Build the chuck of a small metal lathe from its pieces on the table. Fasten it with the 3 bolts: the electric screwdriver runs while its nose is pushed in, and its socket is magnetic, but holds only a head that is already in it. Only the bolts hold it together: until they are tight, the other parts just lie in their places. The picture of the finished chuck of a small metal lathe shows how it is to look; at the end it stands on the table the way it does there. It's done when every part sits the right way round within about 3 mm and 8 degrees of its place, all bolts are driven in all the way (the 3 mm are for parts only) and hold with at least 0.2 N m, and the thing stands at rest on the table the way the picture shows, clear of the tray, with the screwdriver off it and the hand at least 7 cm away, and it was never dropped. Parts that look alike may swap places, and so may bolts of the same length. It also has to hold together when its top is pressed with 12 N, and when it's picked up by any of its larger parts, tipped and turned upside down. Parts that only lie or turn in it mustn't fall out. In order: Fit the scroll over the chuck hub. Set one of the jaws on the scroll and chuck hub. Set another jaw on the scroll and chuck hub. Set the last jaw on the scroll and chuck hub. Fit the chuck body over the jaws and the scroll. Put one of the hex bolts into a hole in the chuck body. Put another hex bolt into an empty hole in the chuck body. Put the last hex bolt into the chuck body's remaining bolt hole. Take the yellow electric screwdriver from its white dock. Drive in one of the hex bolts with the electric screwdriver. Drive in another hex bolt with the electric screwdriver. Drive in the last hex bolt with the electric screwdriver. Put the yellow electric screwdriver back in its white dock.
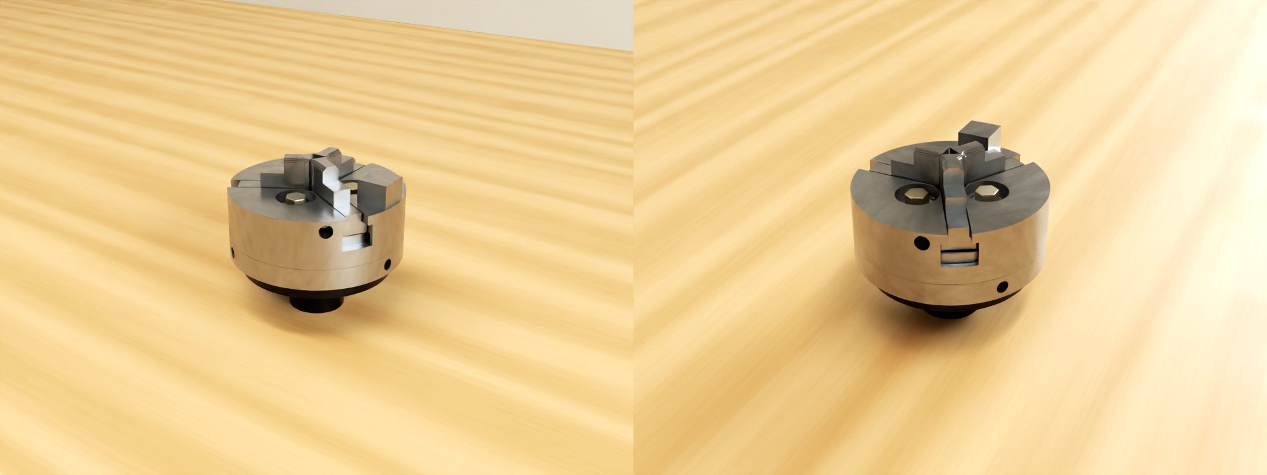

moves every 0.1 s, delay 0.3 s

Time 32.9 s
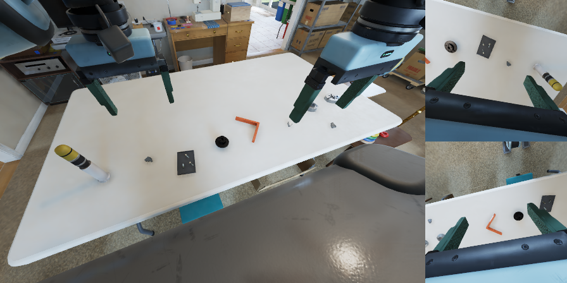C553 R553551305500600500406500466110e625501279 L461554313500600500406500466110e403521268 E480553

hold
hold
hold
L500499500
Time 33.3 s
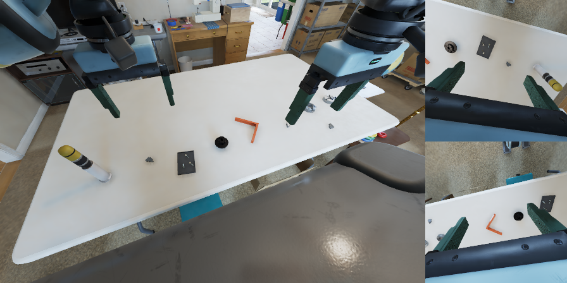C553 R553553306500600500406500465110e625502279 L461555314500600500406500466110e403522268 E480553

hold
hold
hold
hold
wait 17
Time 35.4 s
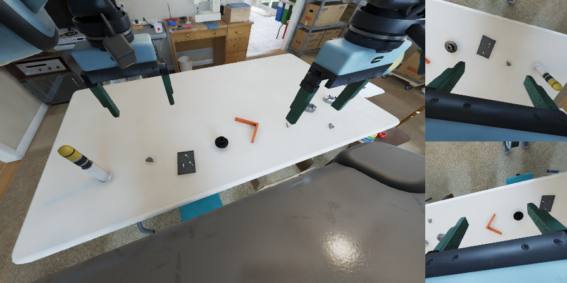C553 R553552306500600500406500465110e625502279 L461555314500600500406500466110e403521268 E480553

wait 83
B500499500
B500496500
B500493500
B500489500
B500486500
B500483500
B500481500
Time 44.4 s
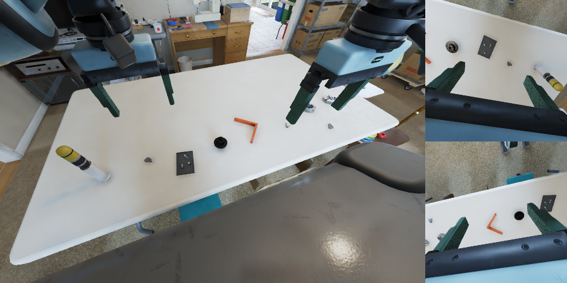C553 R553552306500600500406500466110e625502279 L461555314500600500406500466110e403521268 E480553

B500478500
B500475500
B500473499
B500471499
